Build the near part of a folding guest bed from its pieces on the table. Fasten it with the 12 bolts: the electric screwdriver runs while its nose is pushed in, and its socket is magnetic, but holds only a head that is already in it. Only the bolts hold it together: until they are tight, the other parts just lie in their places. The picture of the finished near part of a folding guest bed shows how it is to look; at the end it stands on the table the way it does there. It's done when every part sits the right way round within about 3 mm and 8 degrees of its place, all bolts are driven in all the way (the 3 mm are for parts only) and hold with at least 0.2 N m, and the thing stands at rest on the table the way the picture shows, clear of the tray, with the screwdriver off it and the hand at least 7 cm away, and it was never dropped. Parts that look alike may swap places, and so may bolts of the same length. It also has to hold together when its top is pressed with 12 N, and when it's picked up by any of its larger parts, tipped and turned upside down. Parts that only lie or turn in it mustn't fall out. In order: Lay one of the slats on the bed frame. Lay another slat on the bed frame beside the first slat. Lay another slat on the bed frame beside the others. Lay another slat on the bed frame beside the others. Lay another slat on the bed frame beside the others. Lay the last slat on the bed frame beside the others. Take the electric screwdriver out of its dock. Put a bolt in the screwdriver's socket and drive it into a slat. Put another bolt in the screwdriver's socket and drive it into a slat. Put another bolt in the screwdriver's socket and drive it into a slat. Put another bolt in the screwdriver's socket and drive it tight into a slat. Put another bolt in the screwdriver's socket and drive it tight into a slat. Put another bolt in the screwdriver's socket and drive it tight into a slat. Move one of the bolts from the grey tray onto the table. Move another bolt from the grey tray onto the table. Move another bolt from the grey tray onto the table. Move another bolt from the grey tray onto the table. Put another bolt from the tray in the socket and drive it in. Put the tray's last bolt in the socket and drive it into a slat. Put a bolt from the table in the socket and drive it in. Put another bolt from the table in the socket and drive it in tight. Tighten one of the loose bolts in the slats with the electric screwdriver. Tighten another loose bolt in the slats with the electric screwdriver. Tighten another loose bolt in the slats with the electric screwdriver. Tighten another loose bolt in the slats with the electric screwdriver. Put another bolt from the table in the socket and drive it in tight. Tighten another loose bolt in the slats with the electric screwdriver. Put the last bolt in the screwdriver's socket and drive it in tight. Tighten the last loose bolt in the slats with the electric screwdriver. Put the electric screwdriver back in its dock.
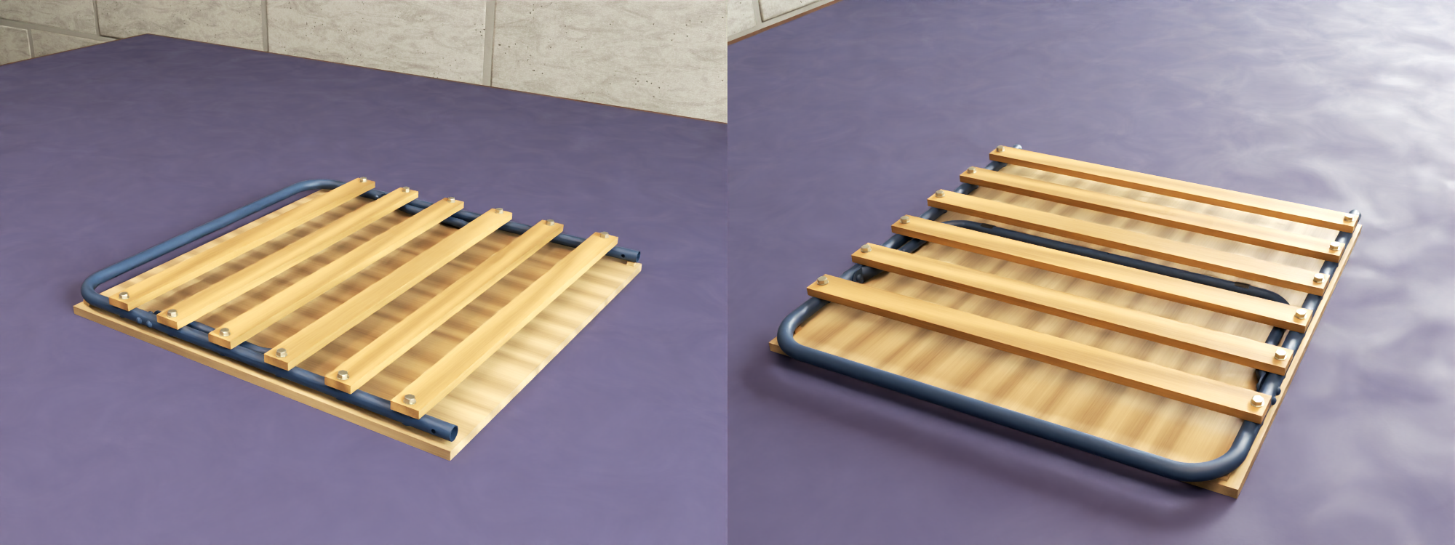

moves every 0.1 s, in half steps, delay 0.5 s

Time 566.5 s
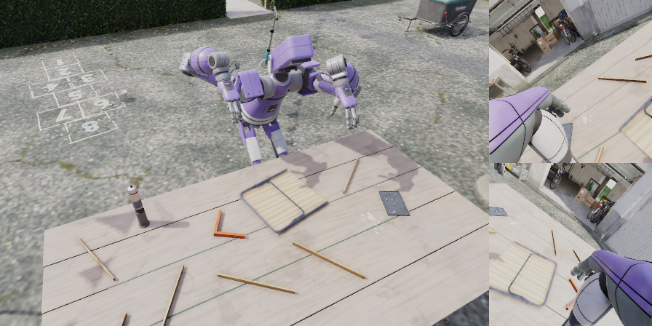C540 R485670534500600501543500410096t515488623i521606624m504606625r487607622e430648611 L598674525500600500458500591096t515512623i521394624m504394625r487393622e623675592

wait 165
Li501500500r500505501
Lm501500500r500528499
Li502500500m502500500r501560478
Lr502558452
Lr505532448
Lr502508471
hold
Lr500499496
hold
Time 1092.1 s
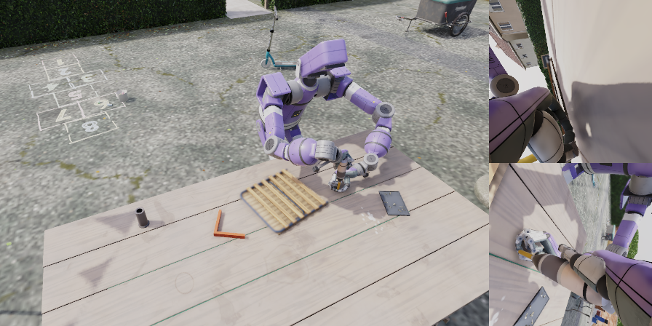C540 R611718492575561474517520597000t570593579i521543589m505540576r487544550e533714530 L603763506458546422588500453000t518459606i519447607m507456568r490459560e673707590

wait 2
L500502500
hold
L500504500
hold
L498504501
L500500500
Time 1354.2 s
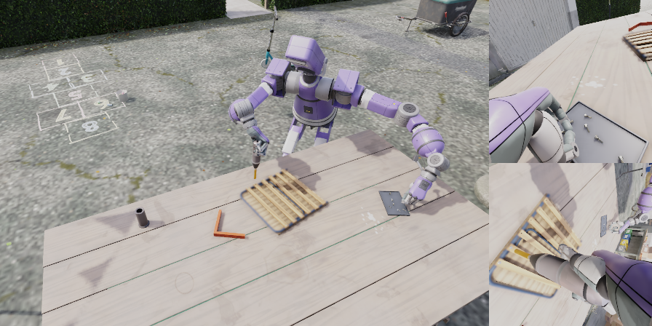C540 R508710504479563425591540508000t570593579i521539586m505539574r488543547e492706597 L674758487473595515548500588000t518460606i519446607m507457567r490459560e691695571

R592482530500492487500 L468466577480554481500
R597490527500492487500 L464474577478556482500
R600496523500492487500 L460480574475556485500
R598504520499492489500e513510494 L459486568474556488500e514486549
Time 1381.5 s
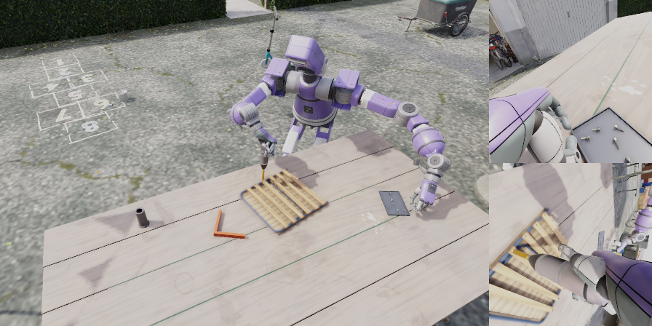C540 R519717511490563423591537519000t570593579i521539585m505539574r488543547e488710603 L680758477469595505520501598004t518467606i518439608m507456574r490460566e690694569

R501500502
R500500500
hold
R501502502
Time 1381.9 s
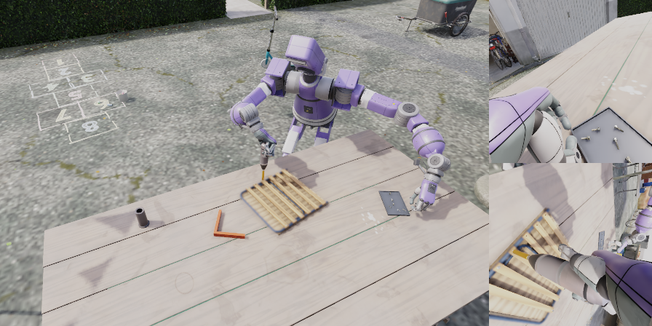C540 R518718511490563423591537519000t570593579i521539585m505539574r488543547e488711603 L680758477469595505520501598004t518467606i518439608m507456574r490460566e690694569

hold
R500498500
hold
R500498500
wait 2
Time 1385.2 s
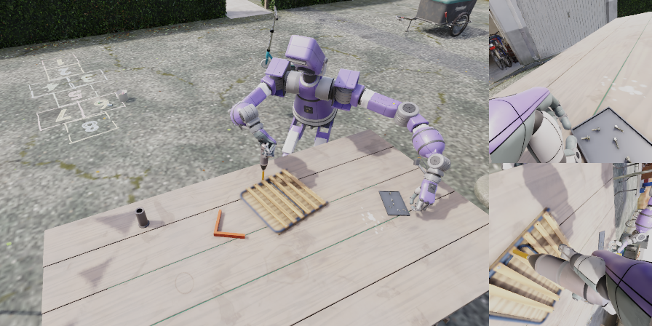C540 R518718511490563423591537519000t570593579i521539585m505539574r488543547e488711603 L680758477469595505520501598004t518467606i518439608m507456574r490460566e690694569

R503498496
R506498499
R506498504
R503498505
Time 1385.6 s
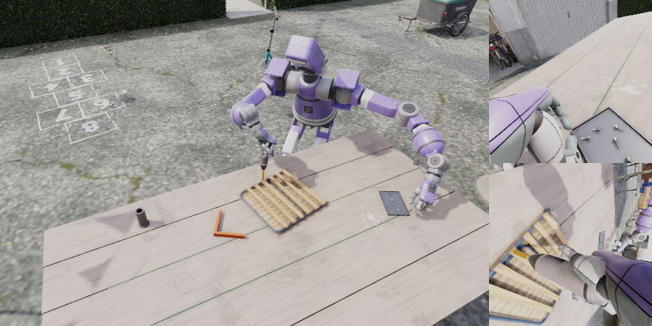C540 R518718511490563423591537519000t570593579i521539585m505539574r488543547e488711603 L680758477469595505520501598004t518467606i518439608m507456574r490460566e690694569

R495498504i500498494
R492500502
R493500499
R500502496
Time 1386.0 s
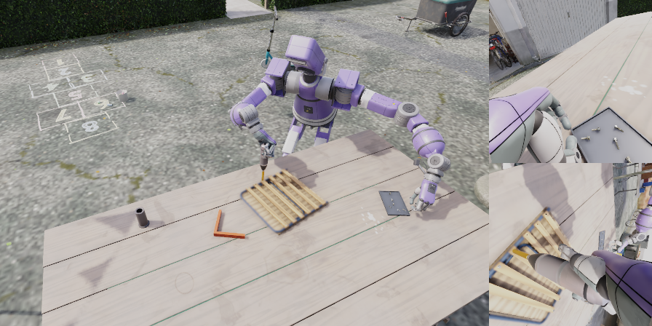C540 R519719511490563423591537519000t570593579i521539585m505539574r488543547e488711603 L680758477469595505520501598004t518467606i518439608m507456574r490460566e690694569

R506500495
R508500498
R506500504
R501500506
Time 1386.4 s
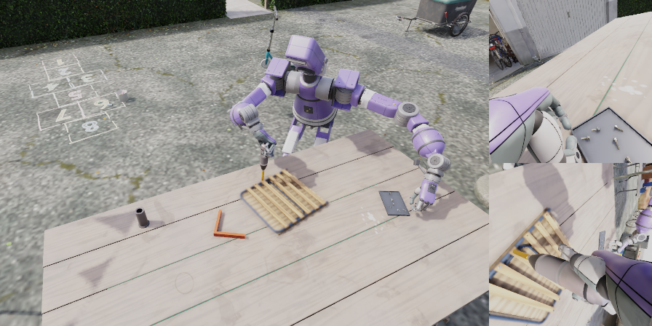C540 R518718511491563423591537519000t570593579i521539585m505539574r488543547e488711604 L680758477469595505520501598004t518467606i518439608m507456574r490460566e690694569

R495498504
R492500502
R494500496
R500500496
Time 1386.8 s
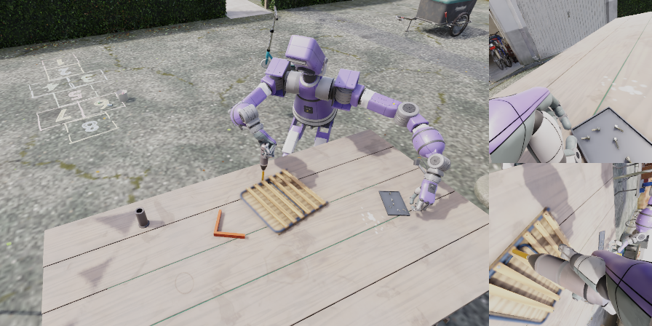C540 R519719510490563423591537519000t570593579i521538585m505539574r488543547e488711603 L680758477469595505520501598004t518467606i518439608m507456574r490460566e690694569

R505498496
R504498500
R504498503
hold
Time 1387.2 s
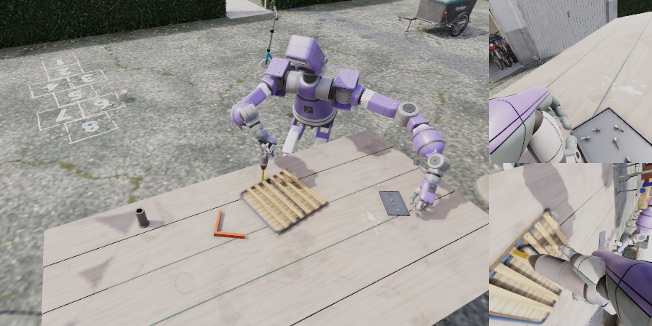C540 R518719511490563423591537519000t570593579i521538585m505539574r488543547e488711603 L680758477469595505520501598004t518467606i518439608m507456574r490460566e690694569

R498498501
hold
hold
hold
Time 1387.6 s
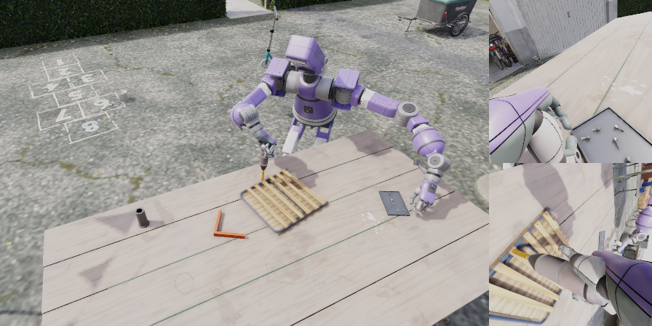C540 R518719511490563423591537519000t570593579i521538585m505539574r488543547e488711603 L680758477469595505520501598004t518467606i518439608m507456574r490460566e690694569

hold
Re523528489
hold
hold
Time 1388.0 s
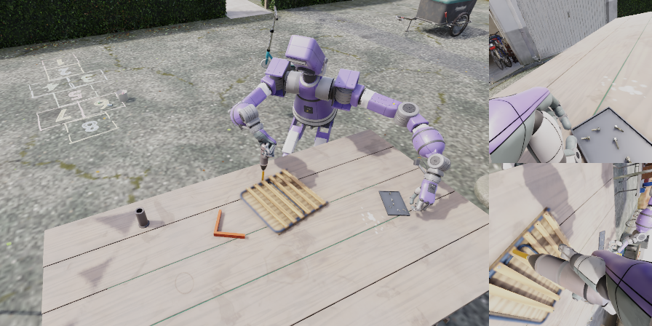C540 R518719511490563423591537519000t570593579i521538585m505539574r488543547e488711603 L680758477469595505520501598004t518467606i518439608m507456574r490460566e690694569

hold
hold
hold
hold
hold
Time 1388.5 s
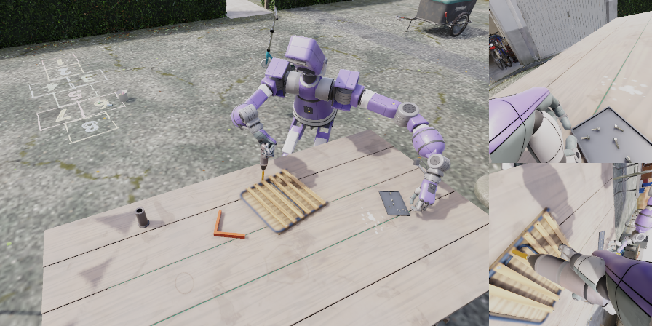C540 R518719511491563423591537519000t570593579i521538585m505539574r488543547e491714602 L680758477469595505520501598004t518467606i518439608m507456574r490460566e690695569

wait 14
R500500500
R500502500
R500504500
R500508500
R499510498
R499510498i500498494
R501510497
hold
R499508498
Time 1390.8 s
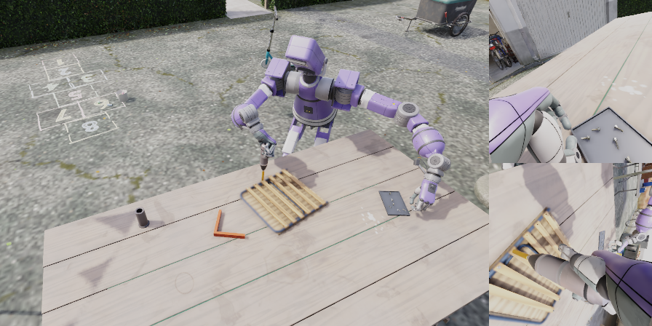C540 R518719511491563423591537519000t570593579i521538585m505539574r488543547e491714602 L680758478469595505520501598004t518467606i518439608m507456574r490460566e690695569

hold
hold
hold
hold
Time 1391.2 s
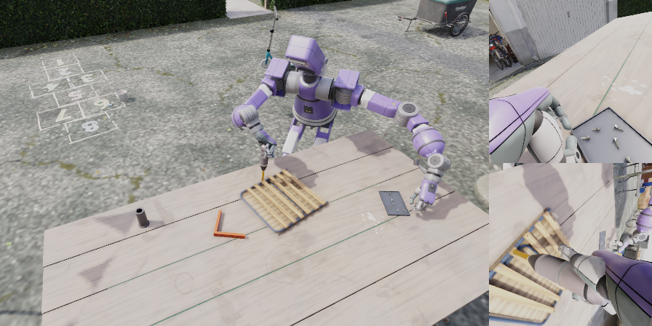C540 R519720510491564423591537519000t570593579i521538585m505539574r488543547e491715601 L680758478469595505520501598004t518467606i518439608m507456574r490460566e690695569

hold
hold
hold
hold
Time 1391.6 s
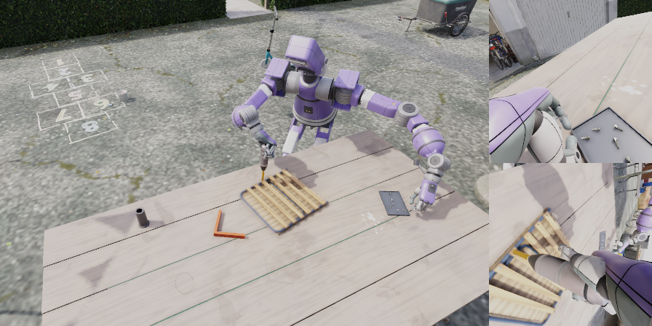C540 R518720510491564423591537519000t570593579i521538585m505539574r488543547e491715601 L680758478469595505520501598004t518467606i518439608m507456574r490460566e690695569

hold
hold
hold
hold
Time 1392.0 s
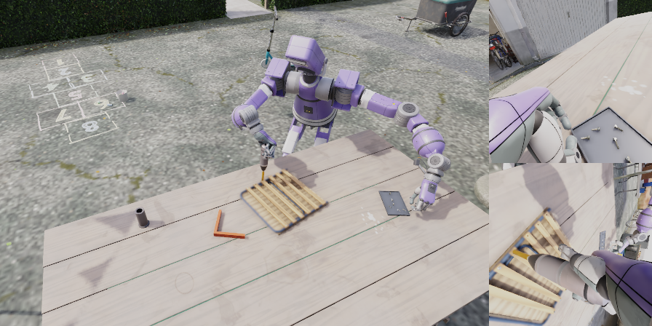C540 R518720510491564423591537519000t570593579i521538585m505539574r488543547e491715601 L680758478469595505520501598004t518467606i518439608m507456574r490460566e690695569

hold
hold
hold
hold
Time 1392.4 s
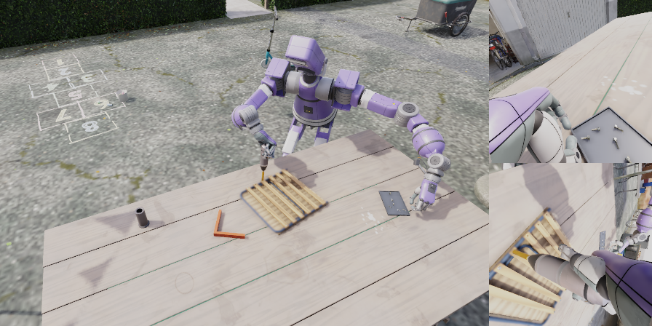C540 R518720510491564423591537519000t570593579i521538585m505539574r488543547e491715601 L680758478469595505520501598004t518467606i518439608m507456574r490460566e690695569

hold
hold
R500506500
R500508500
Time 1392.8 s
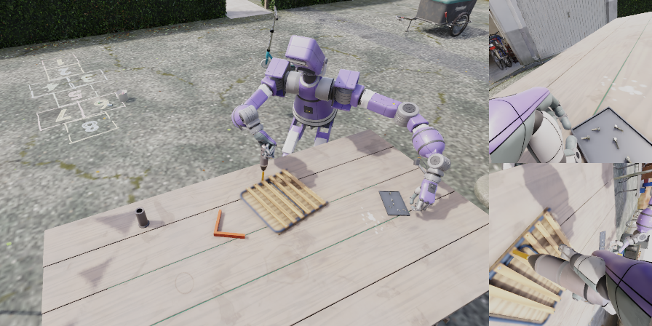C540 R518720510491564423591537519000t570593579i521538585m505539574r488543547e491715601 L680758478469595505520501598004t518467606i518439608m507456574r490460566e690695569

hold
hold
hold
hold
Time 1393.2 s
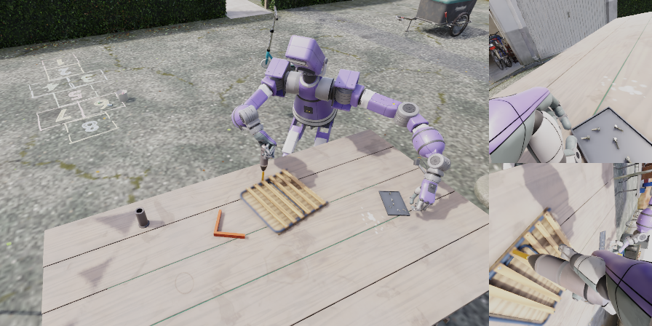C540 R519720511491564423591537519000t570593579i521538585m505539574r488543547e491715601 L680758478469595505520501598004t518467606i518439608m507456574r490460566e690695569

R500506500
hold
hold
hold
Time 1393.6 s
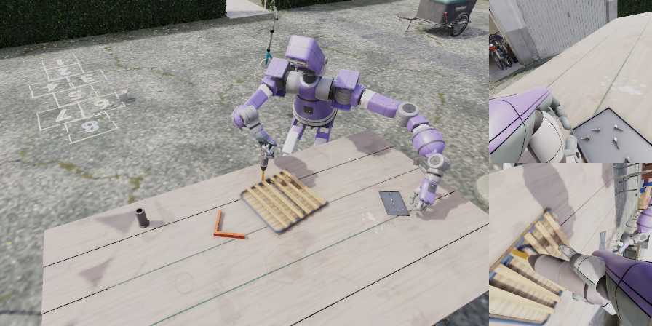C540 R519720511491564423591537519000t570593579i521538585m505539574r488543547e491715602 L680758478469595505520501598004t518467606i518439608m507456574r490460566e690695569

R499506498
hold
hold
R500506500
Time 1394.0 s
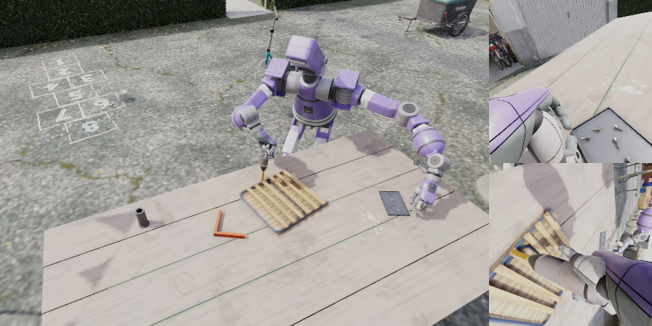C540 R519720511490564423591537519000t570593579i521538585m505539574r488543547e491715602 L680758478469595505520501598004t518467606i518439608m507456574r490460566e690695569

hold
R497508499
hold
hold
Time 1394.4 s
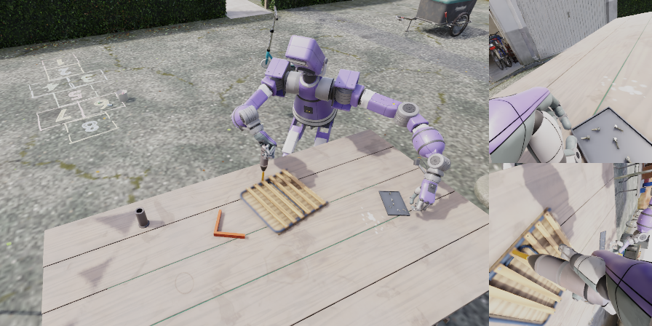C540 R519720511490564423591537519000t570593579i521538585m505539574r488543547e491715602 L680758478469595505520501598004t518467606i518439608m507456574r490460566e690695569

hold
Rm500500493
hold
hold
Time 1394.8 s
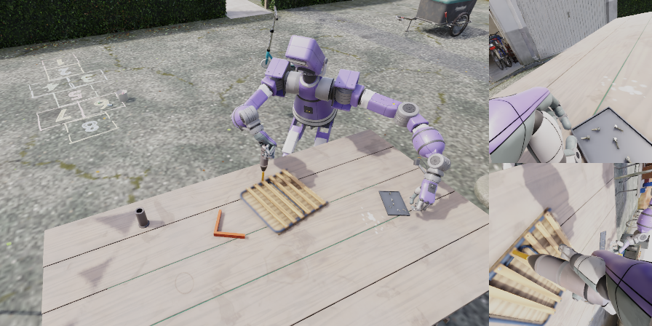C540 R519721511491564423591537519000t570593579i521538585m505539574r488543547e491715602 L680758478469595505520501598004t518467606i518439608m507456574r490460566e690695569

hold
hold
hold
hold
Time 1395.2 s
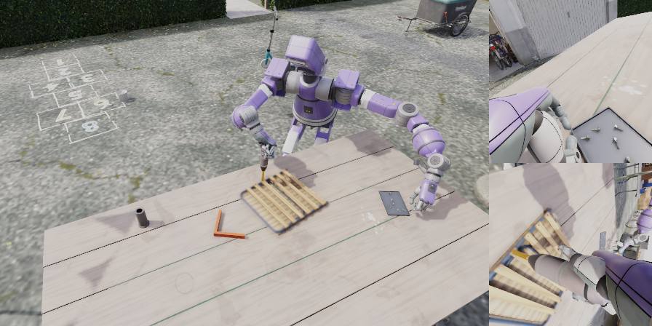C540 R519721511491564423591537520000t570593579i521538585m505539574r488543547e491715602 L680758478469595505520501598004t518467606i518439608m507456574r490460566e690695569

hold
hold
R499502498
R502498499
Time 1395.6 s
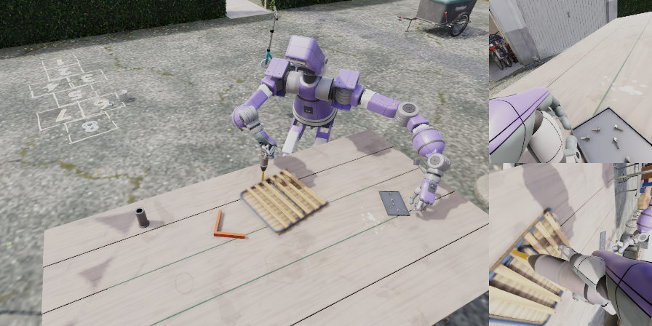C540 R519721511491564423591537519000t570593579i521538585m505539574r488543547e491715602 L680758478469595505520501598004t518467606i518439608m507456574r490460566e690695569

R512498503495500509500
R526500508492500520500
R537502513489500528500
R547504515489500532500
R552508515488500535500
R552508515488500535500
R540506514490500529500
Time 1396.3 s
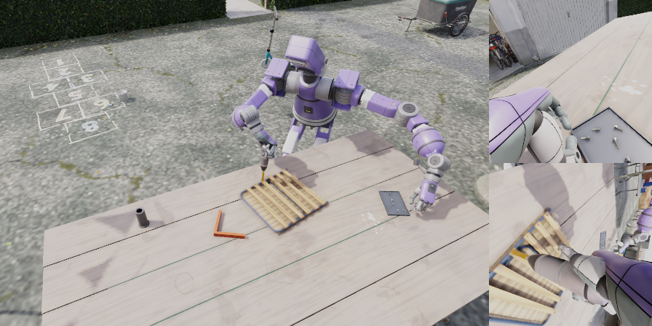C540 R520720511488562422589541519000t570593579i521538585m505539574r488543547e491715602 L680758477469595505520501598004t518467606i518439608m507456574r490460566e690695569

R529502510491500522500
R511488504497500508500
R489472496503500492500
R465458488509500476500
